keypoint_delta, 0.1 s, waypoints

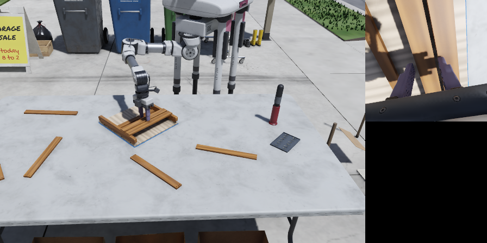R -179 901 1426, 6 100 -5, 72 -8 -69, 42. Base. Camera 1727, 1 54 84, 100 -2 0

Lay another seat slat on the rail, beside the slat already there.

R504496498500500500499500500
